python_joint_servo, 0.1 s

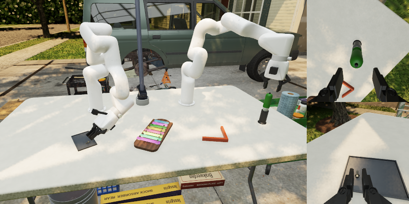R joints 43 18 -11 146 -80 61 162, 439 -314 805, 47 -76 -45, -85 -52 0, 17. L joints -98 15 58 105 -13 68 84, 425 694 999, 0 0 -100, 87 50 0, 60. Camera 1308 -144 1360, -90 16 -41, 17 99 0
right.servo_j([0.749, 0.320, -0.192, 2.553, -1.397, 1.064, 2.825])
right.gripper.move(0.017)
left.servo_j([-1.709, 0.255, 1.018, 1.830, -0.234, 1.183, 1.472])
left.gripper.move(0.060)

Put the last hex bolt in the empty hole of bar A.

right.servo_j([0.777, 0.339, -0.227, 2.546, -1.401, 1.047, 2.833])
